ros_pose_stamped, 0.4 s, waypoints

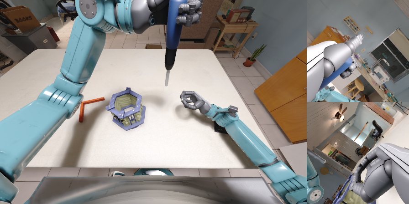R 427 -117 162, -25 95 19, 97 25 2, 0, tips 18 40 106, 19 52 108, 7 45 63. L 388 -78 462, -78 -63 1, -63 78 3, 0, tips 66 -94 80, 21 -46 80, 5 -45 79. Base. Head 0 55. Camera 168 0 524, 57 0 -82, 0 -100 0
right_pose: {position: {x: 0.4269, y: -0.1171, z: 0.1622}, orientation: {x: -0.383, y: -0.507, z: -0.479, w: 0.606}}
right_gripper: {position: 0.0000}
right_thumb: {thumb_x: 0.0181, thumb_y: 0.0403, thumb_z: 0.1062}
right_index: {index_x: 0.0195, index_y: 0.0518, index_z: 0.1077}
right_middle: {middle_x: 0.0067, middle_y: 0.0452, middle_z: 0.0625}
left_pose: {position: {x: 0.3879, y: -0.0782, z: 0.4618}, orientation: {x: 0.245, y: -0.659, z: 0.229, w: 0.674}}
left_gripper: {position: 0.0000}
left_thumb: {thumb_x: 0.0663, thumb_y: -0.0944, thumb_z: 0.0798}
left_index: {index_x: 0.0215, index_y: -0.0456, index_z: 0.0799}
left_middle: {middle_x: 0.0048, middle_y: -0.0446, middle_z: 0.0793}
base: {forward: 0.0000, left: 0.0000, turn_left: 0.000}
head: {pan: 0.002, tilt: 0.961}

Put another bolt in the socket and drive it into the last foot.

right_pose: {position: {x: 0.4358, y: -0.0450, z: 0.1626}, orientation: {x: -0.384, y: -0.508, z: -0.479, w: 0.605}}
right_thumb: {thumb_x: 0.0177, thumb_y: 0.0429, thumb_z: 0.1047}
right_index: {index_x: 0.0196, index_y: 0.0493, index_z: 0.1061}
right_middle: {middle_x: 0.0067, middle_y: 0.0447, middle_z: 0.0640}
left_pose: {position: {x: 0.3877, y: -0.0778, z: 0.4624}, orientation: {x: 0.245, y: -0.661, z: 0.229, w: 0.672}}
left_thumb: {thumb_x: 0.0644, thumb_y: -0.0956, thumb_z: 0.0799}
left_index: {index_x: 0.0216, index_y: -0.0456, index_z: 0.0756}
left_middle: {middle_x: 0.0048, middle_y: -0.0456, middle_z: 0.0750}
